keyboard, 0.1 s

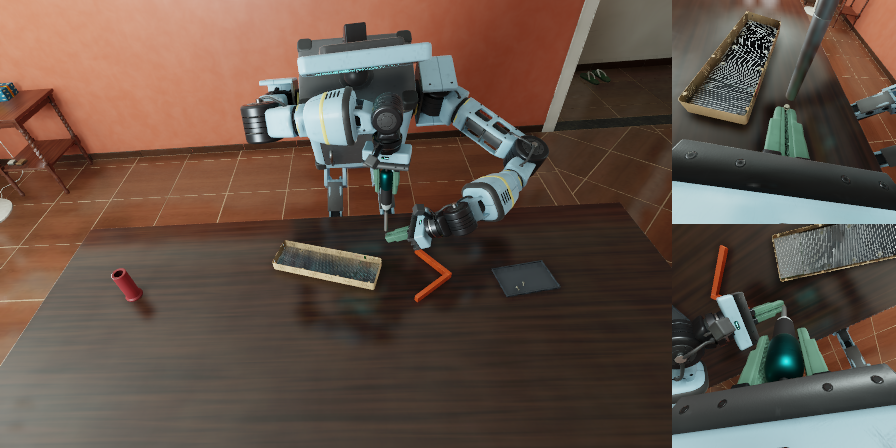R 81 631 778, 0 100 -1, -96 0 27, 34. L 95 813 775, -83 50 23, 27 0 96, 2. Base. Camera 887, -6 69 72, 100 8 0

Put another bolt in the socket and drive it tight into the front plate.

R> f2 e4 x14 L> x2
